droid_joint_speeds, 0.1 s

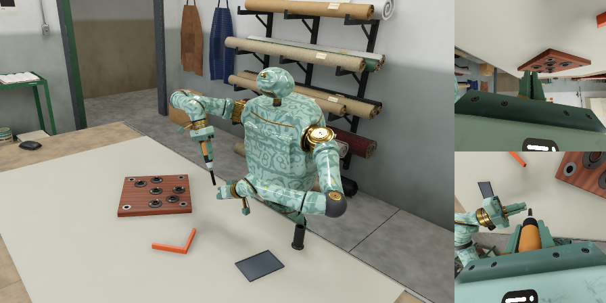R joints 117 38 -85 113 136 -88 102, 457 -56 254, 0 41 -91, 0 -91 -41, 31. L joints 76 47 -74 115 113 -55 143, 463 36 113, 0 -79 -61, 96 -17 21, 3. Torso joints 217. Base. Camera 1249 939 863, -61 -68 -42, -75 66 4

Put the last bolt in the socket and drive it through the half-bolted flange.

[-0.01, -0.01, 0.00, -0.02, 0.00, 0.00, -0.01, 1.00, -0.04, -0.07, -0.04, 0.02, -0.02, 0.25, 0.52, 1.00, 0.000, 0.000, 0.000, 0.00]
